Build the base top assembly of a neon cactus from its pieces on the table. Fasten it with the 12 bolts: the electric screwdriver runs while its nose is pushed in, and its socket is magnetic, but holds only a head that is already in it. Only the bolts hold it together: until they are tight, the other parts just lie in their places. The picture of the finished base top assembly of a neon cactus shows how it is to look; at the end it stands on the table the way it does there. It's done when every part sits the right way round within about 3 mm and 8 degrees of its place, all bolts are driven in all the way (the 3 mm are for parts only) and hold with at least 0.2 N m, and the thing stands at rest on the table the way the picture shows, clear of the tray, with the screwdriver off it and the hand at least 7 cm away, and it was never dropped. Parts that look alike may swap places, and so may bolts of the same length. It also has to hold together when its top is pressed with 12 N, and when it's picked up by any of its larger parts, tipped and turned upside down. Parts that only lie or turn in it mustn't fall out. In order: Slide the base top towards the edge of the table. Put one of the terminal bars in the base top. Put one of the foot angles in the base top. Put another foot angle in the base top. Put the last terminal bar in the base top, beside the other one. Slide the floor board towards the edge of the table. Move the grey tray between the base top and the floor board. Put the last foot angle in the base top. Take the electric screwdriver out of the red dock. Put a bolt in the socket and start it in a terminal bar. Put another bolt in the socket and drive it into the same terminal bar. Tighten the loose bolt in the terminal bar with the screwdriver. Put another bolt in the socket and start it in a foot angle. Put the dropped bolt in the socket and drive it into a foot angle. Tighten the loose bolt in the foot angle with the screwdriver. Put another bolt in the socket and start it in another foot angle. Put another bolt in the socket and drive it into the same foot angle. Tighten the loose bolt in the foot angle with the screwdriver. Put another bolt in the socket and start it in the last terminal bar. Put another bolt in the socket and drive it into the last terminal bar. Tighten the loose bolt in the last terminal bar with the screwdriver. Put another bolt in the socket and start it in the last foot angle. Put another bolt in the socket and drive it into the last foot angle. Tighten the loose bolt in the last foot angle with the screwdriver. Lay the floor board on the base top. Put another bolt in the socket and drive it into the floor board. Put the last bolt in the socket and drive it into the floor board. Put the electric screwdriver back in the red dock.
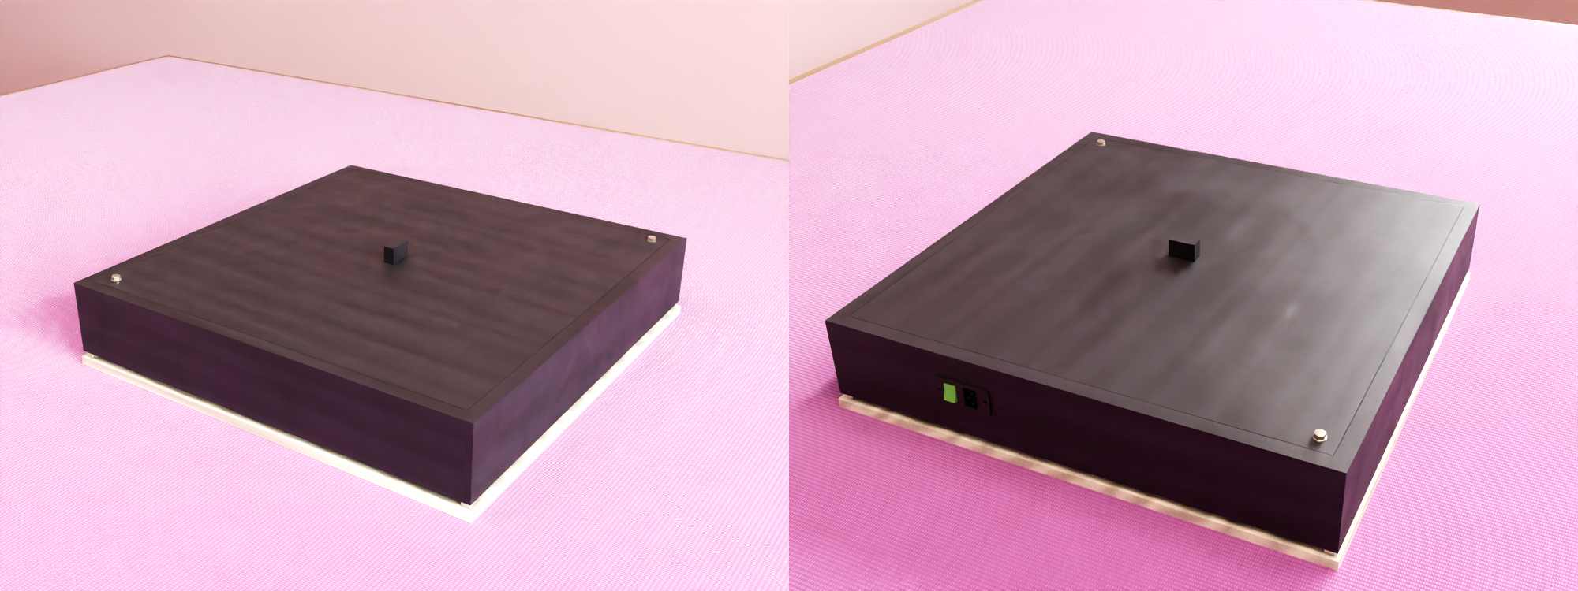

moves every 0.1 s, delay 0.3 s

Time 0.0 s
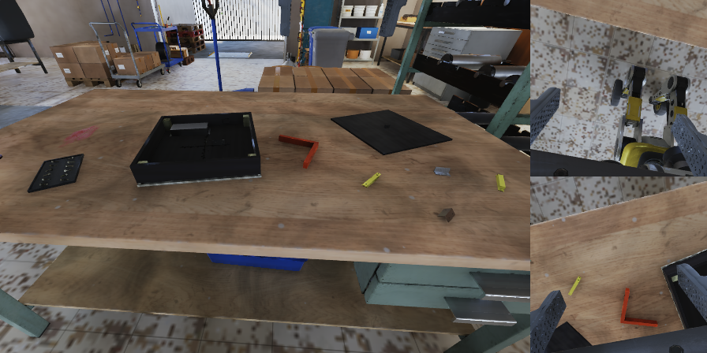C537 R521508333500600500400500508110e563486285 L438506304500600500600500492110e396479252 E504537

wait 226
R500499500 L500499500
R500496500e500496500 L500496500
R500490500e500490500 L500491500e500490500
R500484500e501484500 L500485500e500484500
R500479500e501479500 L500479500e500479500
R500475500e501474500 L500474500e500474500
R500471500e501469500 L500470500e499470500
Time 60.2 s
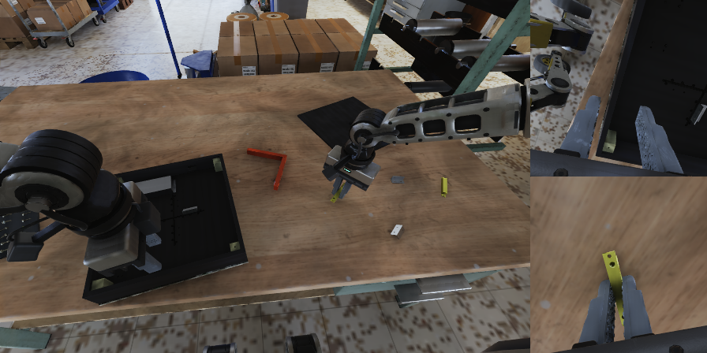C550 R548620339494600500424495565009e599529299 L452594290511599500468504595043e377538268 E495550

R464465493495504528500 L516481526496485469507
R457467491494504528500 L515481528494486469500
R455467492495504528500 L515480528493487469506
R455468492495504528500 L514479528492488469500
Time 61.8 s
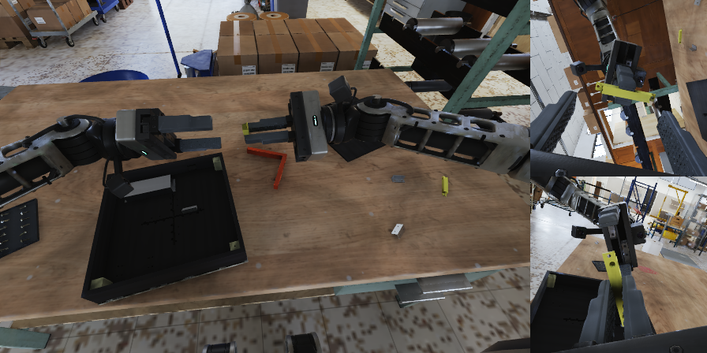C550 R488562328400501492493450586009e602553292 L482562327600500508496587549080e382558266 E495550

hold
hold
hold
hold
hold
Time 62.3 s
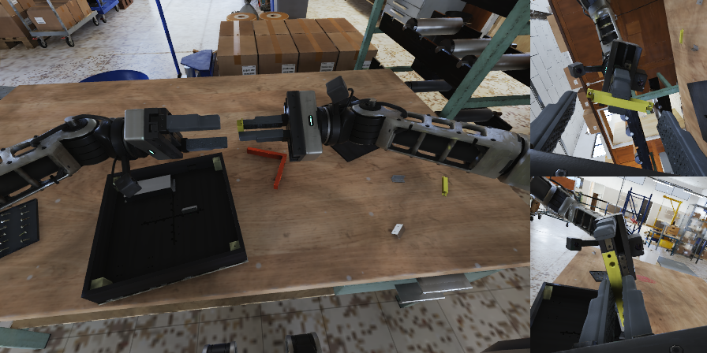C550 R488562328400500492493450586009e602554292 L482562327600500508496587549080e382558266 E495550

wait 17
L501500500
L504500501
L507501502
L510502504
L512501504
L512501503
L510500501
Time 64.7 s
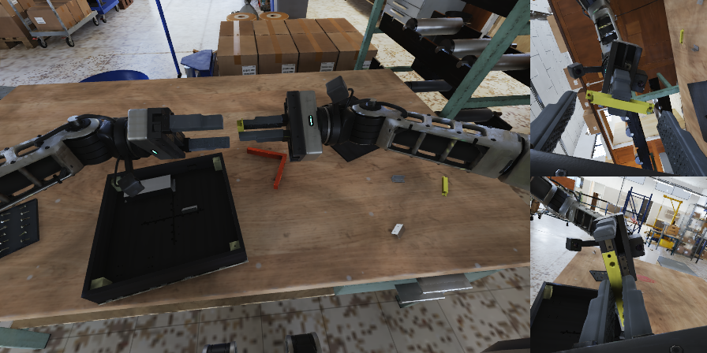C550 R488562328400500492493450586009e602554292 L484562327600500508496587550080e383559268 E495550

L507500501
L504500500500500500470
hold
hold
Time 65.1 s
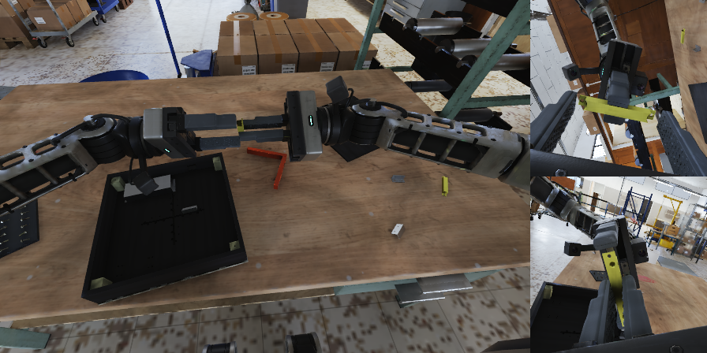C550 R488562328400500492493450586009e602554292 L489562328600500508496587550080e386560271 E495550

hold
R500499500500500500516
hold
hold
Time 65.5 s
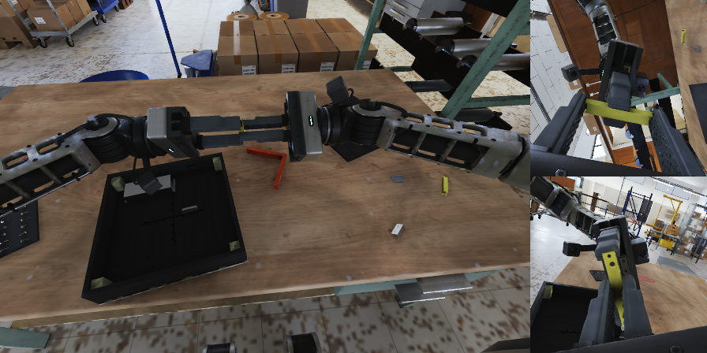C550 R488562328400500492493450586009e602554292 L489562328600500508496587549063e386560271 E495550

hold
R501500500
R505501500
R512501500
R521501501499500499500 L499500500
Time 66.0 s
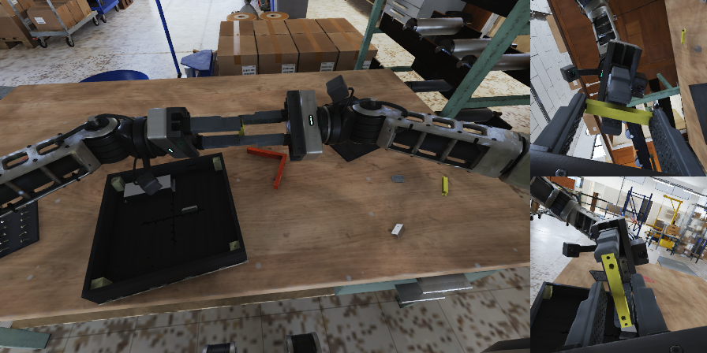C550 R488561328400500492493450586025e602554292 L489562328600500508496587549063e386560271 E495550

R529503501497501496500 L494502499499500501500
R536508499492501490500 L485508494498500504500
R539514496488502483503 L477515489495499508500
R542519494484504478500 L472522485491498516500
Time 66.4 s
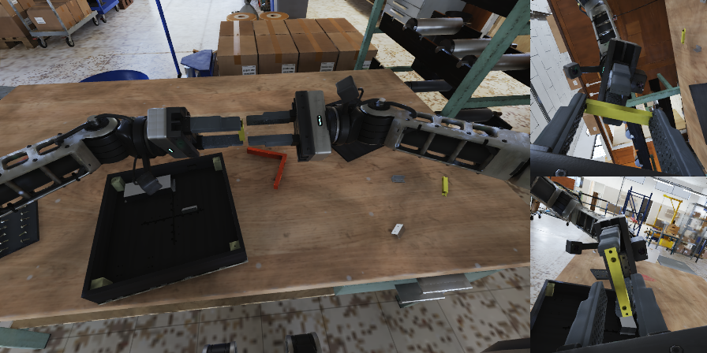C550 R495562329400502492493451587025e607552287 L489562328600500508496587549063e385560270 E495550

R544522493481505475504e520467480 L469527482487498523500
R547523493481507474500 L467529481485497527500
R549523493482509474504 L466530481484495529500
R550523493482510474500 L466530481484494530500
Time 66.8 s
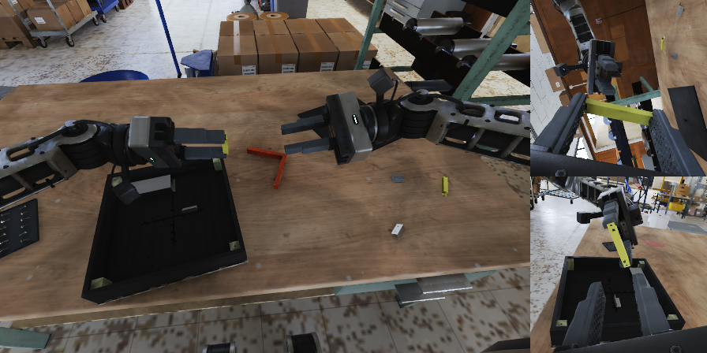C550 R514570326405530494487476596032e616539279 L477571322597523509475589538063e377550263 E495550

R550522495483512473503 L465529481485493530500
R550522495484514473500 L463529480486491530500
R550521494486516474504 L462528480487490530500
R551520493488517474500 L462527480488489531500
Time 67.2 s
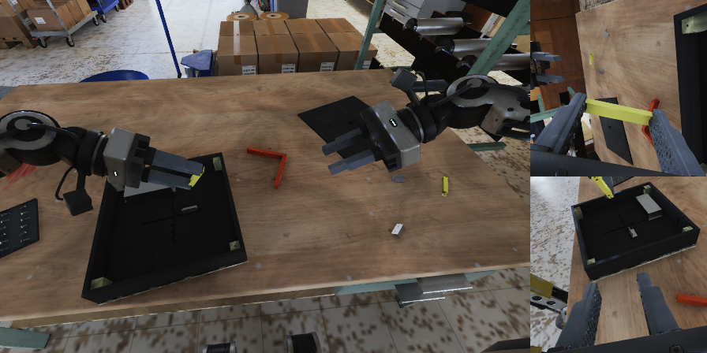C550 R535579323422562495499506600039e621532269 L462584314577563507437576516063e372538257 E495550

R552520494489518474504 L463526481490488531500e500490502
R552520493491519474500 L462525481492487531500
R552520492493520474504 L462525482493487529500
R551521492494521474500 L464526482494488525500
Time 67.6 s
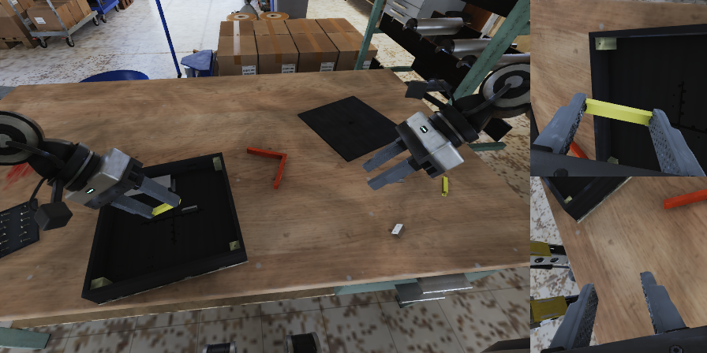C550 R557588320449586497528520594047e624531262 L446596306541591504409541493063e371533255 E495550

R545523494496521476503 L469529484496491520500
R532531496498519478500 L479535488498495512500
R519539498499515482500 L488537493499498505500
R508544499500509489500 L495531497e502507506
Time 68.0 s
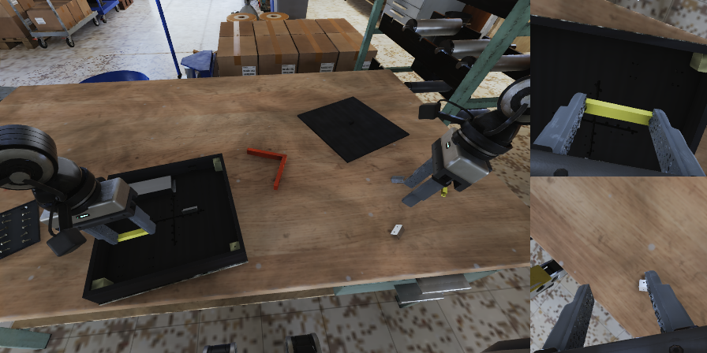C550 R576596317478598499558514580054e626531256 L432606300508600501403508477063e372534257 E495550

R502543500500504495500e495506516 L499520499
R500533500 L500508500e501502503
R499520500e497498510 L500502499500500500500
Le500505499
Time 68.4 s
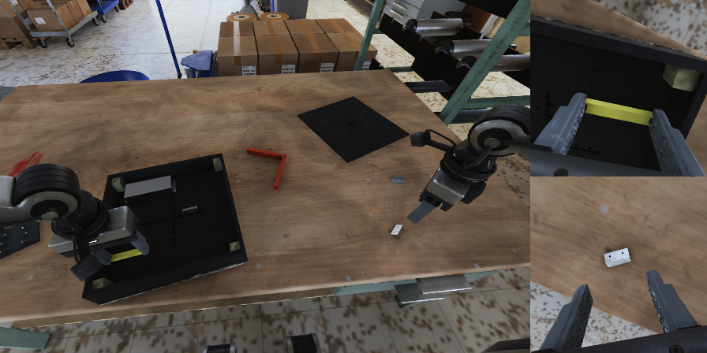C550 R583611316500600500573500568054e624533262 L427618297500600500404500474063e373535259 E495550

R500500501e499495502
R500501499 Le500504499
Re499496502
Le500504499
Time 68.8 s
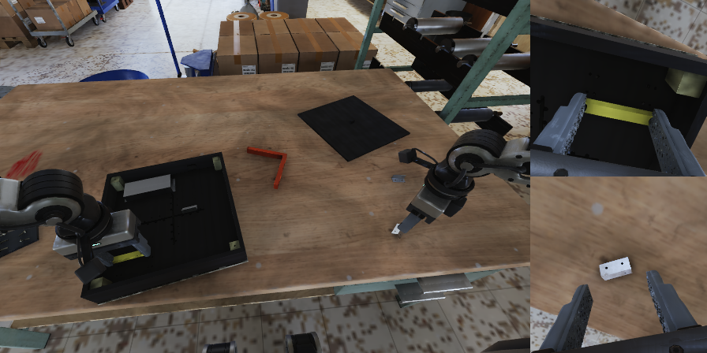C550 R583618316500600500574500568054e623533264 L427619297500600500404500474063e373535259 E495550

R500499501e500496502
hold
hold
L500501500
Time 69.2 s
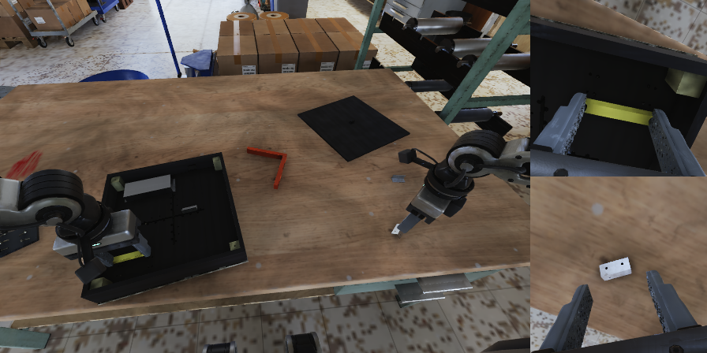C550 R583619316500600500574500568054e623533264 L427619297500600500404500474063e373536259 E495550

hold
hold
hold
hold
hold
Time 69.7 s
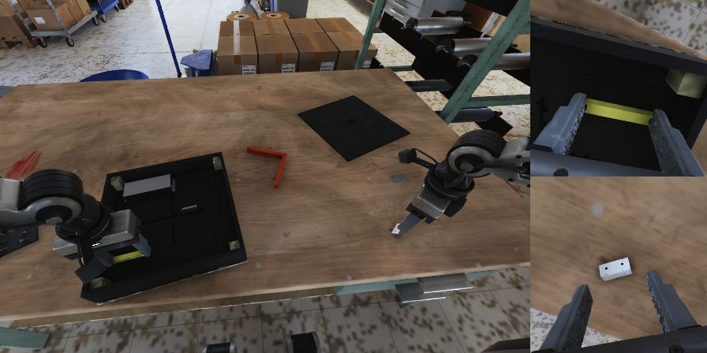C550 R583619316500600500574500568054e623533265 L427619297500600500404500474062e373536259 E495550

hold
hold
hold
hold
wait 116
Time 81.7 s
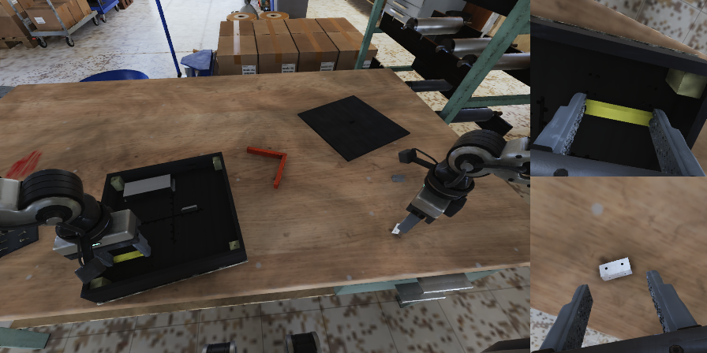C550 R583619316500600500574500568054e623533265 L427619297500600500404500474063e373536259 E495550

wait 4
R500503500 L500501500
R499507499500498500494 L500503500499500500500
R499511498500496500500 L500507499
R499515497500495500500 L500510498498500500500
R499516498500496500500 L500510498498500499500
R499515500 L500508499
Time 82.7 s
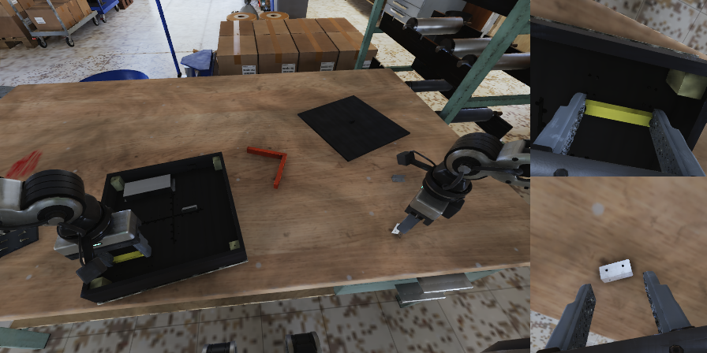C550 R583623315500600500571500570048e623534265 L427622297500600499404500474063e373536260 E495550

R500513500 L500506499
R500510499 L500505500
R500507500 L500503500
R500505500 L500502500
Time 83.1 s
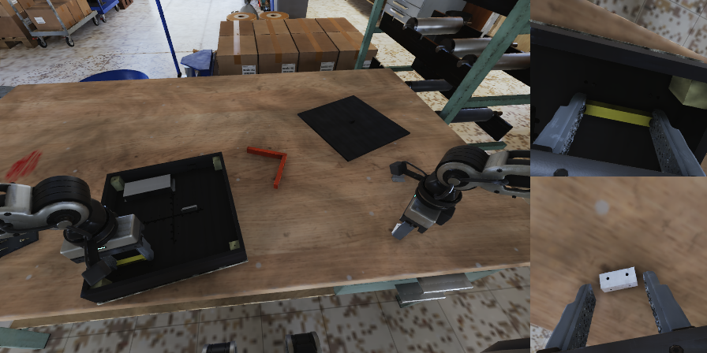C550 R583629315500600500569500572048e622535268 L427625296501600497404500474063e374538260 E495550

L501502500499500500500
hold
hold
R500500500500500500472
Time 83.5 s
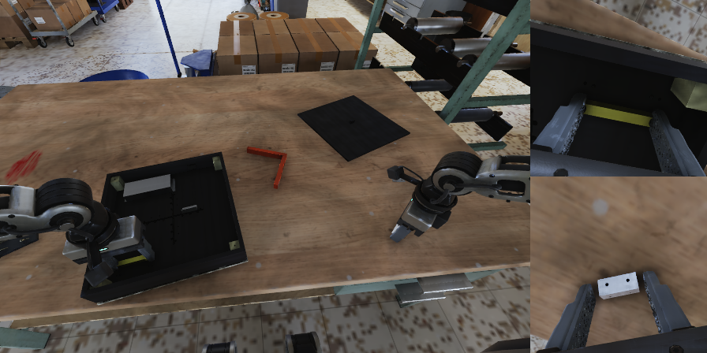C550 R583631315500600500569500572048e622536269 L427625297501600497404500473063e374538261 E495550

hold
hold
hold
hold
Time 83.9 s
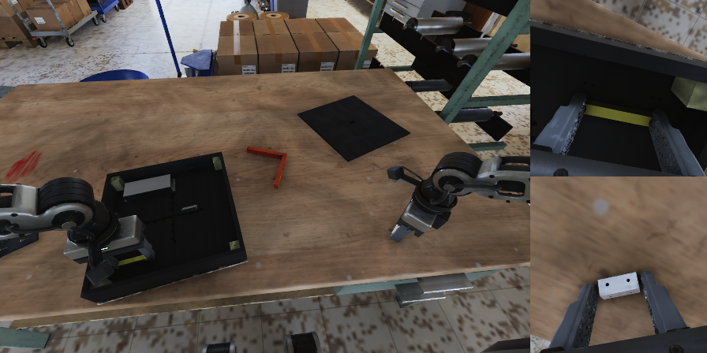C550 R583631315500600500569500572035e622536269 L427625297501600497404500473063e374538261 E495550

hold
hold
hold
hold
hold
hold
L501501499
L501502499
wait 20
L500501499
hold
L500500499500500500514
L500500499500500500509
R500499500 L501499500
R500493500 L500496501
R500483500 L500491501
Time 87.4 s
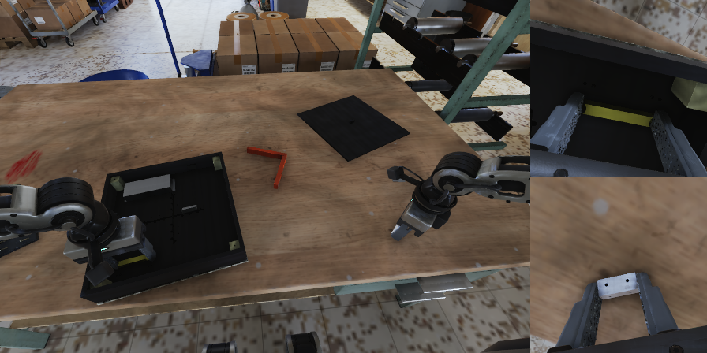C550 R583631315500600500569500572035e622536269 L427625296501600497404500473076e374538261 E495550

R499470500499501502500 L500482501
R497461500498504504500 L501473501500500499497
R491459500495510509500 L505465504503500498500
R483463501491515514500 L512462507506500495489
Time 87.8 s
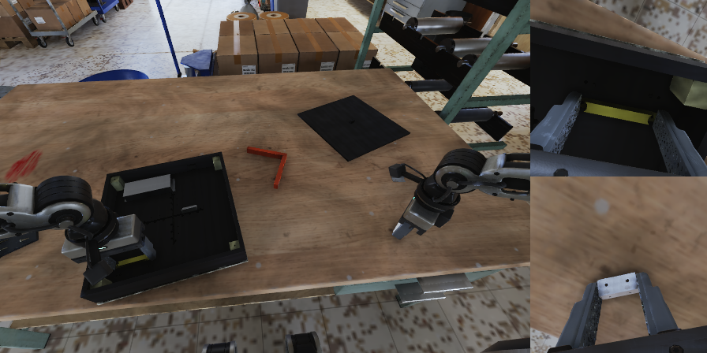C550 R582626315500600500569500572035e623534265 L427623296501600497404500474072e373537260 E495550

R470474503488518517500 L523466512510501492500
R457484506486520518500 L534471518514502489490
R450489507484520517500e489498529 L542473521517502487500
R448489508482520517500 L545473521518501486489
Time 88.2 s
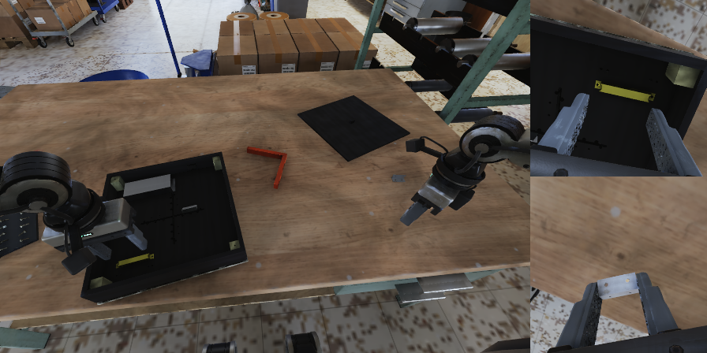C550 R577609315484598492579518559035e624532263 L431608299506600503404507474058e372533256 E495550

R446489508481519517500 L545472520518501486500
R445489507480518516500 L545472519518501486490
R445489508480517515500 L544473519518501486500
R446489507478516515500 L543473519518502486487e508503518
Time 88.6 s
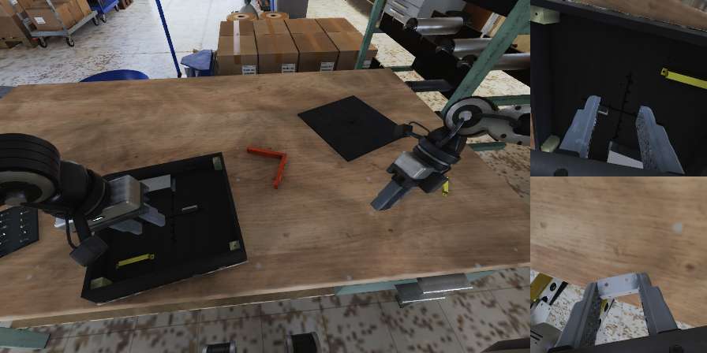C550 R556604318455587479583549526035e618533276 L449597307525593526407530480037e373533259 E495550

R447489507477515514500e478512526 L543474518517502487500
R448489507476513514500 L542476517516501489500e514510525
R449488508475512513500 L538486519512500491500
R450491508473511513500 L531501521507500494500
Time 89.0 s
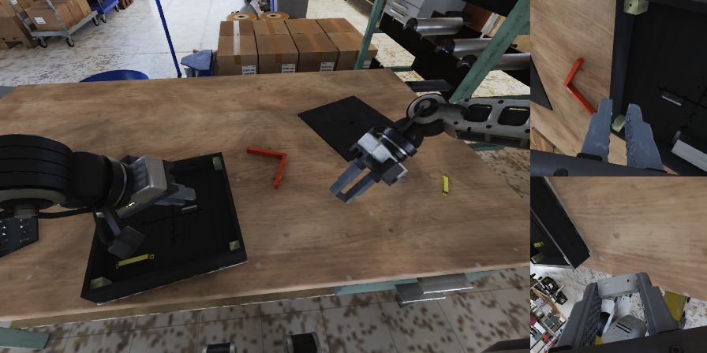C550 R530598322429562467569570483035e610537287 L470582315545574550416554495014e377532267 E495550

R450488509473509513500 L522507519504500497500
R450487508473507512500 L513509513e512507515
R452486507473505511500e466524517 L506506506
R456487507474504511500 L502502502
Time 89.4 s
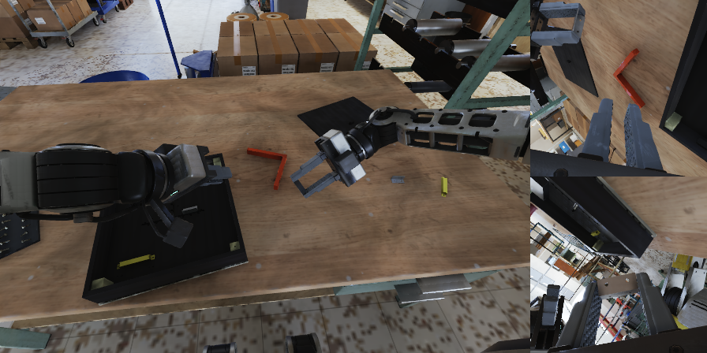C550 R508595326414533461550568446035e598547297 L484582323552563558422562502014e385542278 E495550

R467490505480503509500
R478495502487502506500
R489498501494501503500
hold
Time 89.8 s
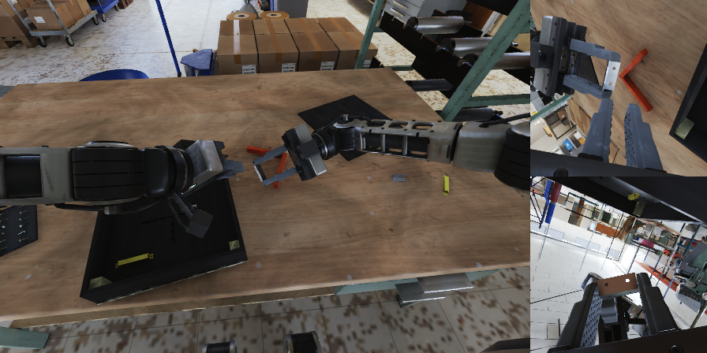C550 R492589329409506459538552423035e584556303 L485582325552563558422562502014e386540280 E495550

hold
hold
hold
hold
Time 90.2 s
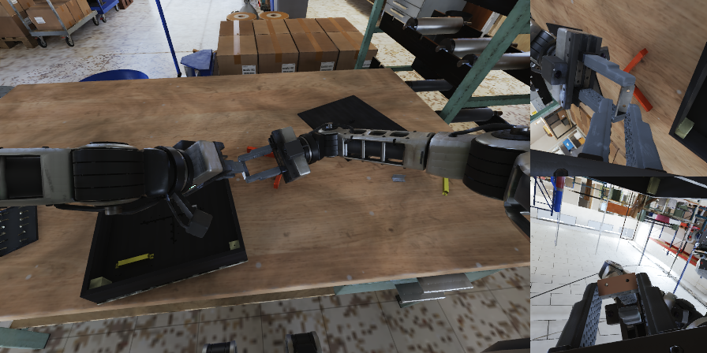C550 R487588329408499460535547419035e582558303 L485582325552563558422562502014e386540280 E495550

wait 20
L501502502
L503504504
L505506506500500501500
L507508507
L506508507
L505507506499500500500
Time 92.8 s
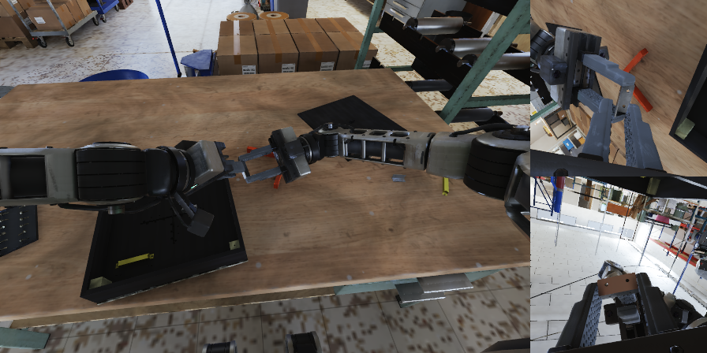C550 R487588329408499460535547419035e582558303 L486583326552563558422562502014e388541281 E495550

L503505505
L503504504500500500486
hold
L500501501
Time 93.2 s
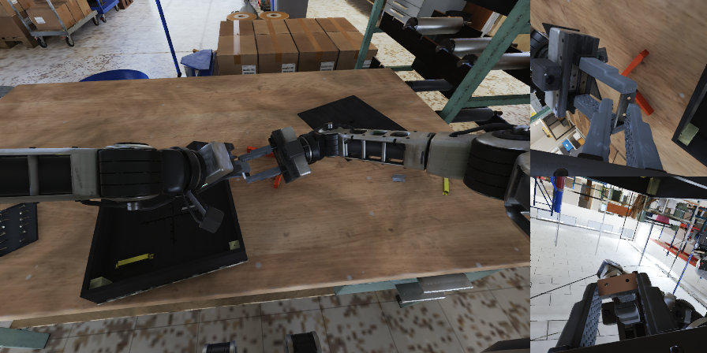C550 R487588329408499460535547419035e582558303 L489587329551564558421562502014e390543284 E495550

hold
R500500500500500500515
hold
hold
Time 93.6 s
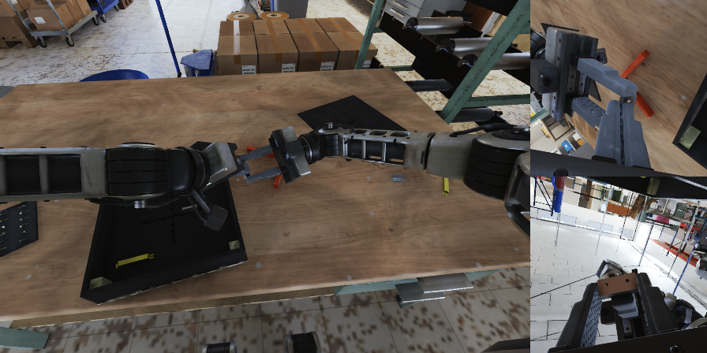C550 R488588330408499460535547419035e582558303 L489587329551563558421562502000e391544284 E495550

hold
hold
R504500502
R509500504
R517501507500500499500 L500499499
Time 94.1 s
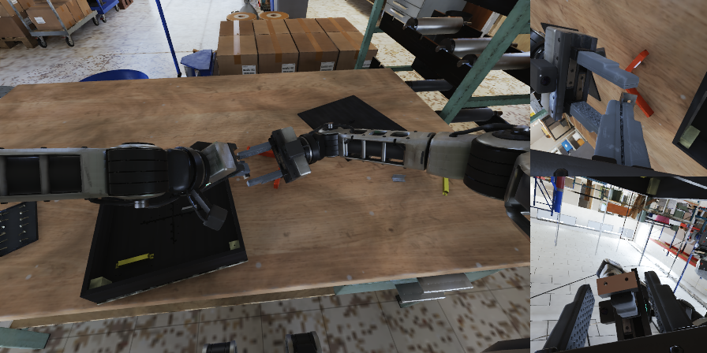C550 R488588330408499460535547419050e582558303 L489587330551563558421562502000e391544284 E495550

R525501510501500498500 L498499499
R534502511505499494500 L490500497500502503500
R541504511510499490500 L481502495500505506500
R546505512514499487500e521474496 L473506494500510512500
